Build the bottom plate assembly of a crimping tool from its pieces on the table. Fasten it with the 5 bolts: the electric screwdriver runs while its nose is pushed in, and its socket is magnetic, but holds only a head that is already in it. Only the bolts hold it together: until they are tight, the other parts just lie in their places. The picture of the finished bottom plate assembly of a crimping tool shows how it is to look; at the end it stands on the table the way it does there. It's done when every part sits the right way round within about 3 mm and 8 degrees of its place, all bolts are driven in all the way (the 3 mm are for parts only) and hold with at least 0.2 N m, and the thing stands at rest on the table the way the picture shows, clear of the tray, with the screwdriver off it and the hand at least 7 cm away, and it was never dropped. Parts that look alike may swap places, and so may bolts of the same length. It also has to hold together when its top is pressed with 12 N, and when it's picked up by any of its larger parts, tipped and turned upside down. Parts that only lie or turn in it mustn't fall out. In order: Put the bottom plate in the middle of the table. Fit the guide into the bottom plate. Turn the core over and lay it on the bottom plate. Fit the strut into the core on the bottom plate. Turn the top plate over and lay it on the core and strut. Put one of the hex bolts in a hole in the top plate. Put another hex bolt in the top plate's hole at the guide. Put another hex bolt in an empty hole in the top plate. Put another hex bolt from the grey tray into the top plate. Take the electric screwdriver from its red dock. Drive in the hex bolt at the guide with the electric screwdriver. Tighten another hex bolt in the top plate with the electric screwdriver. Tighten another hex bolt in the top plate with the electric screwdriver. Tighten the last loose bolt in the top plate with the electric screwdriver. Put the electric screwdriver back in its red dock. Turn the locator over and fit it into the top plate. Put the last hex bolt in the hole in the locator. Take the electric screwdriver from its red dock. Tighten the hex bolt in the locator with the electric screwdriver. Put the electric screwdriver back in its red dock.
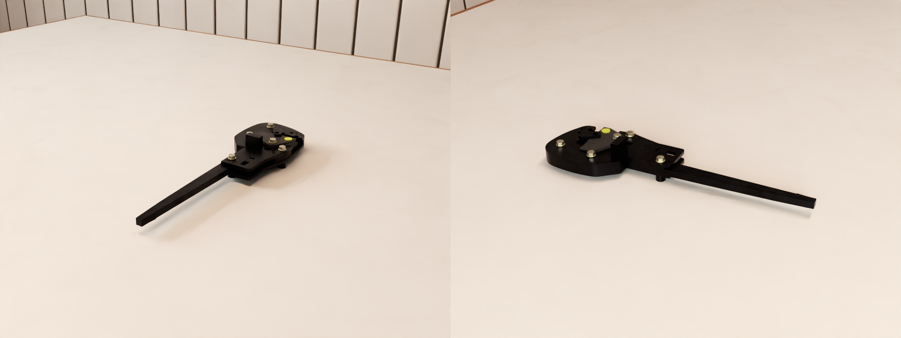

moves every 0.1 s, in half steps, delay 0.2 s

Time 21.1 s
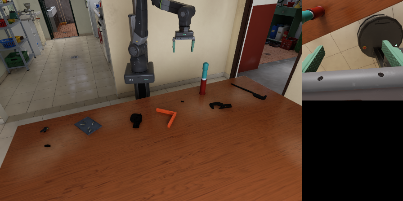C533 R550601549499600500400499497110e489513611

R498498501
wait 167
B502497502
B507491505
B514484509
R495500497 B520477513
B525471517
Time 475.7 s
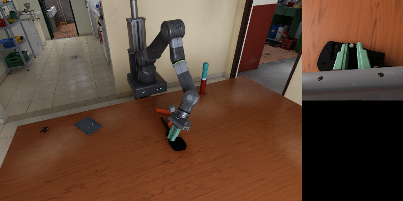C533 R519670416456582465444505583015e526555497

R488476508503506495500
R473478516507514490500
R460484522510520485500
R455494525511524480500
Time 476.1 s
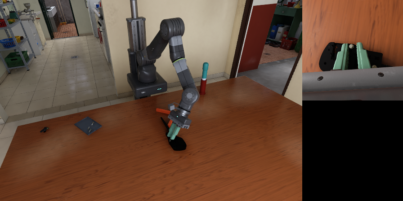C533 R518667417456583466445505584015e525553498

R452500528513526480500
R452500528515526479500
R453502526512526478500
R453500524510528476500
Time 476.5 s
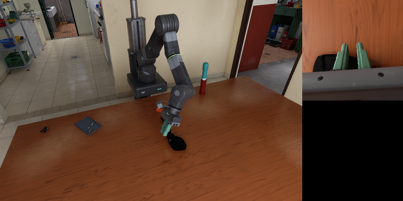C533 R508665422464591481462504592015e518548499

R451500524508528477500
R449500527508526477500
R449500527506526476500
R449498527504528476500
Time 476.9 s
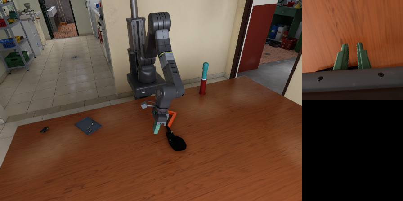C533 R497666428478597494482502598015e508545498

R449498527502528477500
R451500524500526477500
R453498524498528478500
R453496524498528478500
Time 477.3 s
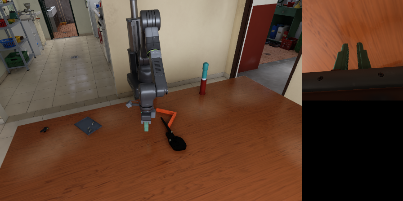C533 R486666433496600500503500600015e496542499

R452496522496528478500
R453498517494528479503
R453496517492530479500
R451496518493530481500
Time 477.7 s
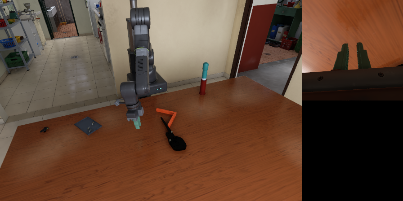C533 R475666438513599497525500597015e485540501

R450496520491530482496
R449496519489530482500
R447496519489530484500
R449496519488530487506
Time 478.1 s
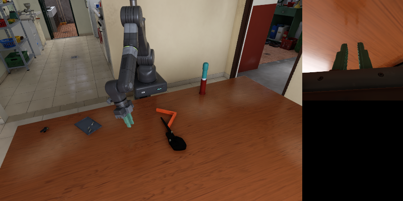C533 R465665442526595486546500589018e474537504

R449496519488530487500
R449498517488532487500
R449498517487532489500
R447498519487532491500
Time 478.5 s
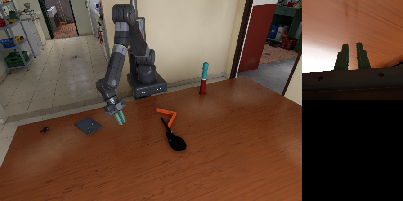C533 R454665445531591473564501577014e464536509

R447498519487532491500
R446498515487532491500
R447498517488534493500
R447498519488534495500
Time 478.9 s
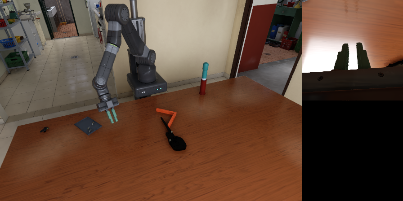C533 R441665449530584454583502556014e455535514

R447500519488534495500
R447502519488534495500
R447506519489534497500
R447508519489534499500
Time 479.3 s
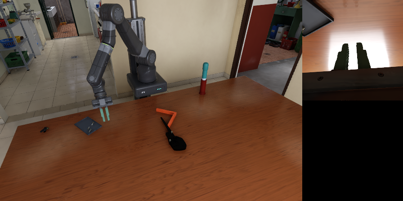C533 R429665452519578440595501533014e447535518

R447508519489534499500
R447506519489534497500
R449504519491532498500
R453506517492530500500
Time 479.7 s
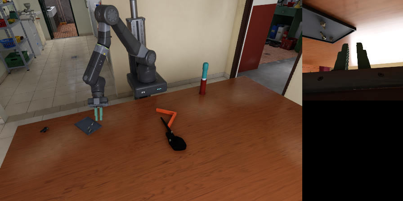C533 R417667456504572431600501507014e439537522

R466512512494520500500
R483518507498510499500
R494512502
hold
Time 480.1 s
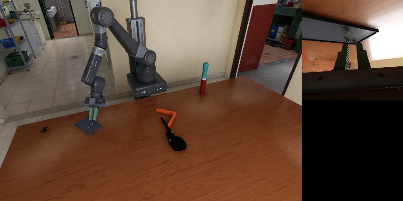C533 R407669459489568427599500485014e432540525

hold
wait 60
R501500502
R501504504498502501500
R500506506
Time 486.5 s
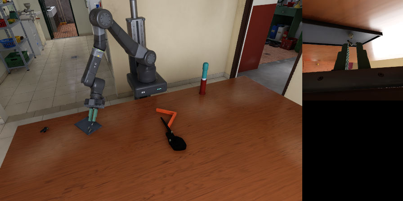C533 R406671459488567427599499484014e431541524

R500506506500502500500
R499506504
R501506502
R501506502
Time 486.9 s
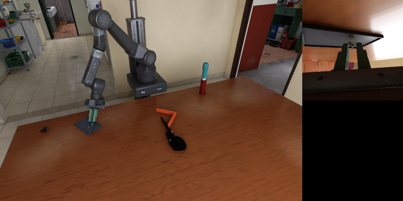C533 R406672460487567427598499482014e429542524

R502506501
R502506501
R502506501
hold
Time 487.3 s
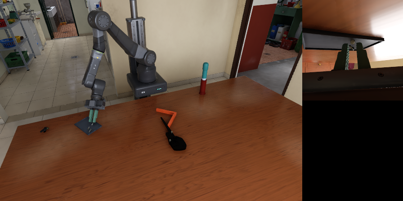C533 R406674461487567427598499482014e428543524

R501502502
R502502501
R502502501
R501502502
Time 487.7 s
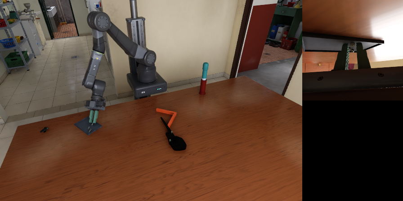C533 R406675461487567427598499482014e427544523

R502498501
R502498501
hold
hold
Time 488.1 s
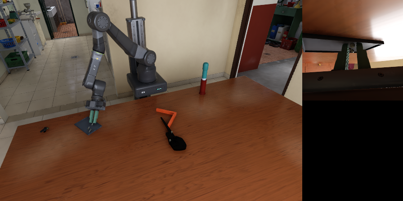C533 R406675461487567427598499482014e427544523

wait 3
R500500500
R500500500501500502486
hold
R502500501
hold
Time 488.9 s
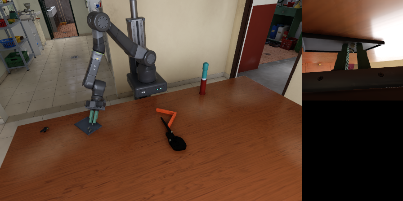C533 R406675461487567427598500482014e427544523

hold
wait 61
R502490499
R504480499
R519472493498492499500
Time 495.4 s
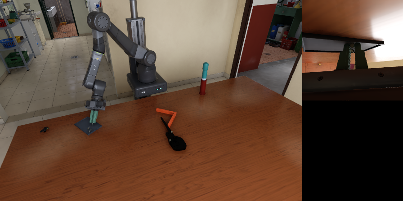C533 R406675461487567427598500482008e427544523

R538468487497480497500
R555472482498472494500
R565478480498466494500
R567480479499464496500
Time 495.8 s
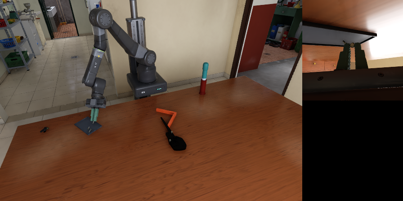C533 R410670459493566425599499489008e432540524

R565482482500464494500
R565486482500464494500
R567490481503464495500
R570492482505464496500
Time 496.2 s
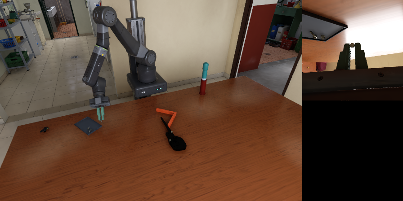C533 R424665455516566426599494516008e438538522

R570492482507464496500
R567492481507466496500
R565496482510466497500
R566498483512466499500
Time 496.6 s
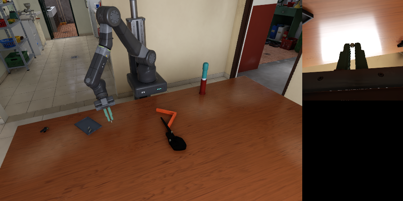C533 R439663451537568436590490542008e444538517

R566498483513466501500
R565498486513466503500
R563500488516468504500
R561498489516470506500
